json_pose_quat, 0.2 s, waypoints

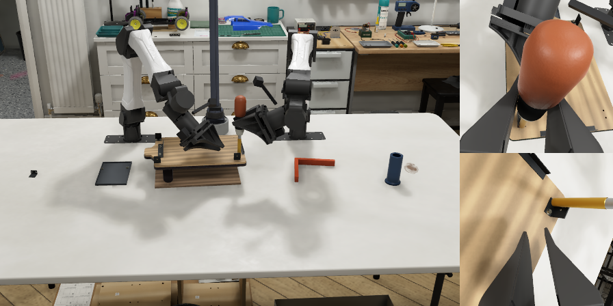R 376 4 117, 29 64 -71, 44 57 69, 17. L 398 55 209, -14 -87 -47, -99 17 -1, 29. Camera 1876 -40 835, -90 5 -44, 5 100 0
{"right": {"position": [0.376, 0.004, 0.117], "rotation": [0.047, 0.269, 0.885, 0.376], "gripper": 0.017}, "left": {"position": [0.398, 0.055, 0.209], "rotation": [0.393, 0.552, -0.655, 0.335], "gripper": 0.029}}

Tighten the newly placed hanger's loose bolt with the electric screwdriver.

{"right": {"rotation": [0.047, 0.270, 0.885, 0.376]}, "left": {"position": [0.398, 0.054, 0.207], "rotation": [0.394, 0.553, -0.654, 0.334], "gripper": 0.019}}
